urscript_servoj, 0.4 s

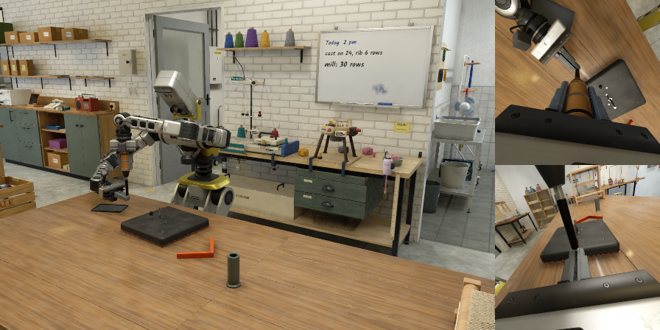R joints 46 38 -63 86 141 -48 90, 461 -10 98, 1 99 -15, 100 -1 0, 3. L joints 105 11 -88 78 103 -97 102, 460 -1 243, 0 -1 -100, -55 83 -1, 35. Torso joints 340. Base. Camera 1606 1366 666, -82 -52 -24, -54 84 0
servoj([0.8068, 0.6606, -1.1080, 1.4928, 2.4531, -0.8405, 1.5731]) # right
rq_move(249) # right
servoj([1.8300, 0.1858, -1.5383, 1.3614, 1.8034, -1.6950, 1.7823]) # left
rq_move(173) # left
set_torso([0.340])
set_base([0.000, 0.000, 0.0000])

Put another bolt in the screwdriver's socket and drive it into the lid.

servoj([0.7993, 0.6585, -1.0989, 1.4918, 2.4608, -0.8436, 1.5574]) # right
rq_move(254) # right
servoj([1.8182, 0.1881, -1.5441, 1.3720, 1.7927, -1.6830, 1.7877]) # left
rq_move(196) # left
set_base([0.000, 0.000, -0.0001])
